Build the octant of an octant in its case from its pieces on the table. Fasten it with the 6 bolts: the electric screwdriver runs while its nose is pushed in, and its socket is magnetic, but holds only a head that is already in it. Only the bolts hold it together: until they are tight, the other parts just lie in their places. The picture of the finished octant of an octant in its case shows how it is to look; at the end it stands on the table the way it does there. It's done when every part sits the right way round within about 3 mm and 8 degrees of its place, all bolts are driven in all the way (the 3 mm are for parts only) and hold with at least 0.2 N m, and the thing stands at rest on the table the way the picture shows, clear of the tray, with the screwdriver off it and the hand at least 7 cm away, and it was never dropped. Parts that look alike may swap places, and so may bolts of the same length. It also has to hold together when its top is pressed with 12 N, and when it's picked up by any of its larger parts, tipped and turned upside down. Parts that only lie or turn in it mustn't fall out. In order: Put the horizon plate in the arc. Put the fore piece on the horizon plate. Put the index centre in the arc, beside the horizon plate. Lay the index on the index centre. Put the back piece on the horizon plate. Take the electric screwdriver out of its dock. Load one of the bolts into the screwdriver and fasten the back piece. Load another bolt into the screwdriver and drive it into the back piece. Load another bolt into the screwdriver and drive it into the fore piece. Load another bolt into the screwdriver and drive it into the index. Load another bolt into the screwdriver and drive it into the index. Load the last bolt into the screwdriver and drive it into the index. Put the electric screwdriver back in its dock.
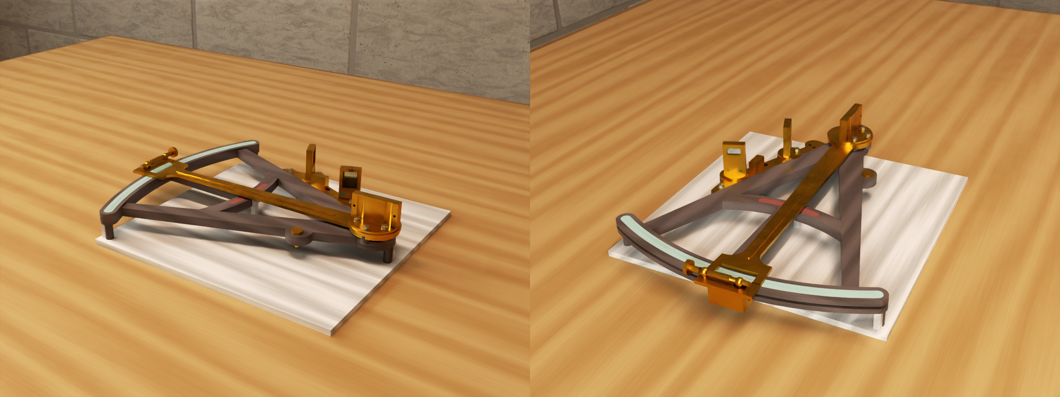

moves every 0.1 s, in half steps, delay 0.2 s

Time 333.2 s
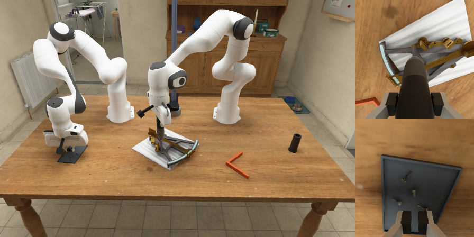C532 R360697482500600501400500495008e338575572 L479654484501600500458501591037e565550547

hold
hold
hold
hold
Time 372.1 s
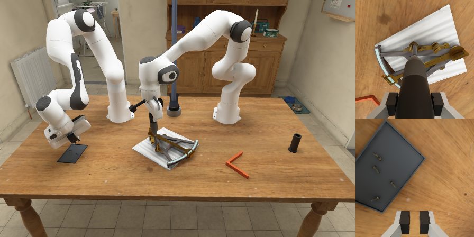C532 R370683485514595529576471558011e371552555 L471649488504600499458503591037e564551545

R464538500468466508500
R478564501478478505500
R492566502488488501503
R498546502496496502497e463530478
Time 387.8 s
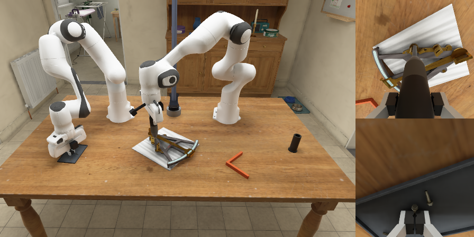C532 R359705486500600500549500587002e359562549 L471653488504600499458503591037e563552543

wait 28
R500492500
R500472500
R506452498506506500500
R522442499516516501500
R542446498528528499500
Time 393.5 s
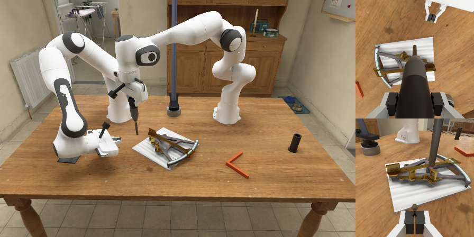C532 R431675479585518550551499414002e363575528 L447624482502600500428501570037e553559538

R500500500 L443504485498476502500
L466528490500488502500
L486520495
hold
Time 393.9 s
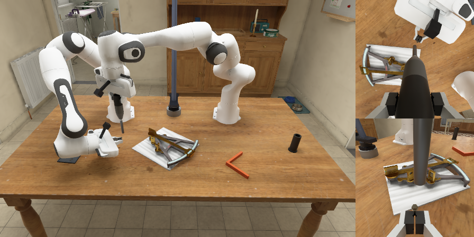C532 R431675478585517549550500413002e363576528 L432622478501600500415501553037e539572534

L500494500498500502500
hold
hold
hold
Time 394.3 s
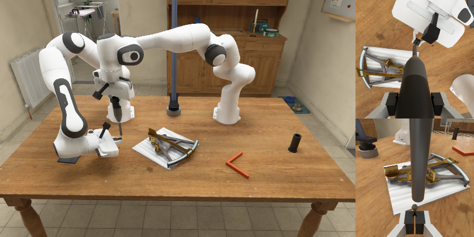C532 R431675479585517549550500413002e363575528 L431623478500600500415500552037e537574534

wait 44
L500500502
L500502504500500502500
L500506506
L500508502
L500510502
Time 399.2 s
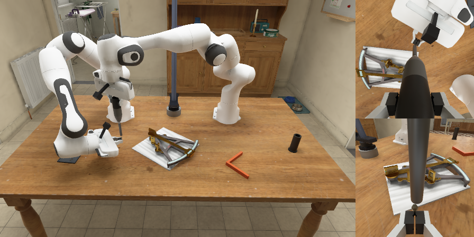C532 R431675479585517549550500413002e363575528 L431624478499600500415500552037e538573534

L502508500
L500506500
L500506500
L500504500
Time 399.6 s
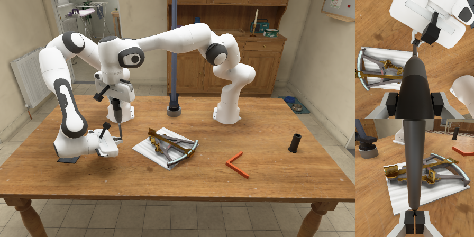C532 R431675479585517549550500413002e363575528 L431626478499600500415499552037e539572533

R500498500
hold
hold
L500502500
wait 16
L500502500500508500500
L498502500500518500500
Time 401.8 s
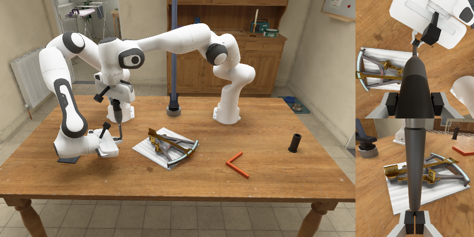C532 R431675479585518549550500413002e363575528 L431627478499600500415499552037e539573533

L498500500500532500500
L498500498500546500500
L500500498502556500500
L500502498502560502500
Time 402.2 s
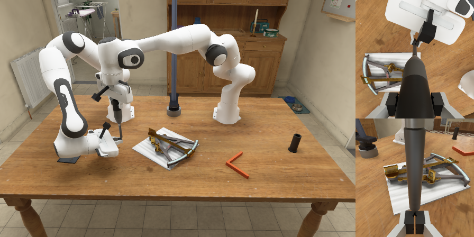C532 R431675479585518549550500413001e363575528 L431627478499600499425500566037e538573533

L500502500500560502500
L498500500500560500500
L498500500500560500500
L500502500500560500500
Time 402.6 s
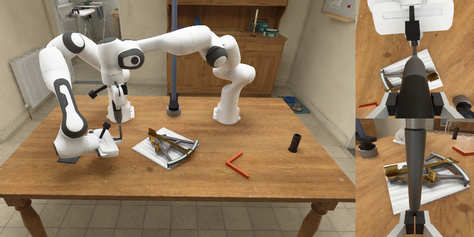C532 R431675479585518549550500413002e363575528 L431627478499600500461500592037e539574532

L500500500500558502500
L498500500500558500500
L498500500500556500500
L498502500500552500500
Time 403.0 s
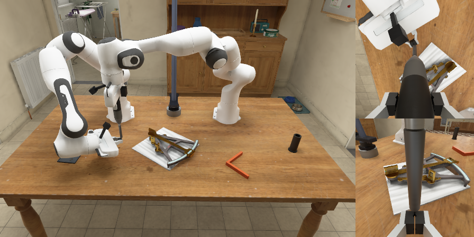C532 R431675479585518549550500413001e363575528 L431627478500600501505499600037e539575530

L500500498
L500500498500496502500e506502492
L500498498500480502500
L500498500500484500500
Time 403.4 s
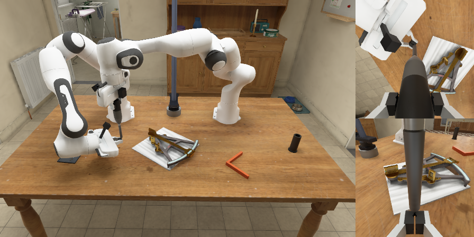C532 R431675479585518549550500413002e363575528 L431627478500600501533499594037e539576530

L500498500500492500500
hold
L500498500
hold
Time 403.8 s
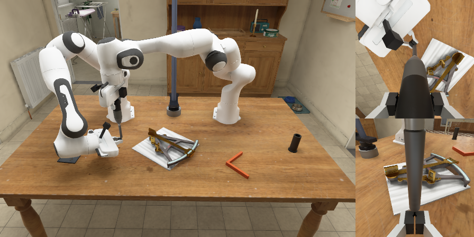C532 R431675479585517549550500413002e363575528 L431627478500600501523499597037e539577529

hold
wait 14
L500498500500496500500
L500498500500486500500
L500498502500472500500
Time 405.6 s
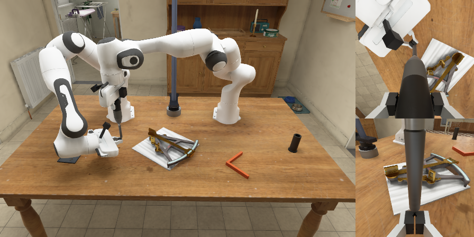C532 R431675479585517549550500413002e363575528 L431627478500600501523499597037e539576529

L500498502500458500500
L500500502500448500500
L500500500500444500500
L500498500500442502500
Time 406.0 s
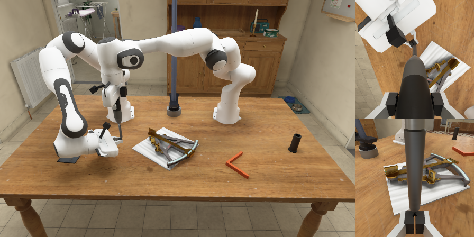C532 R431675479585517549550500413002e363575528 L431627478500600501504499600037e539576530

L500498500500440500500
L500498500500440500500
L500498500500440500500
L502498500500440502500
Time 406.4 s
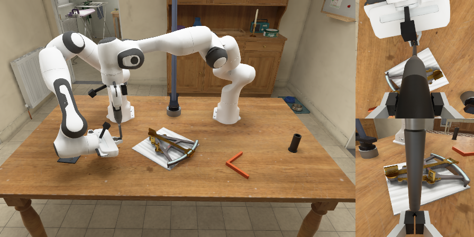C532 R431675479585517549550500413002e363575528 L431627478499600500461500592037e539574531

L500498502500442502500
L500496500500444500500
L500498500500448500500
L500498502500460502500
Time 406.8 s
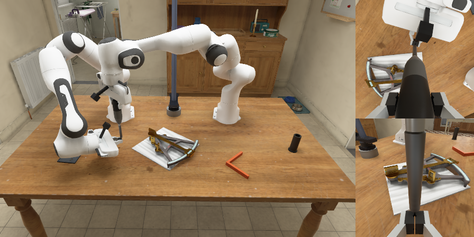C532 R431675479585517549550500413001e363575528 L431627478499600500425500566037e539573533

L500498502500490502500
L500496500500516500500
L500496500502520500500
L500496498502512500500
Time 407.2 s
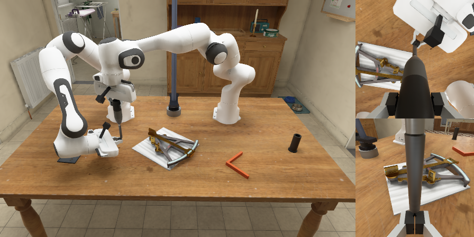C532 R431675479585517549550500413001e363575528 L431627478499600499410500544037e538572534

hold
hold
hold
hold
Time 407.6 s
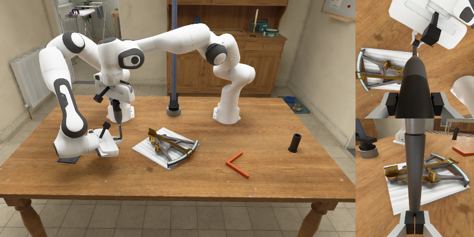C532 R431675479585517549550500413001e363575528 L431627478499600500415500553037e538573534

hold
hold
hold
hold
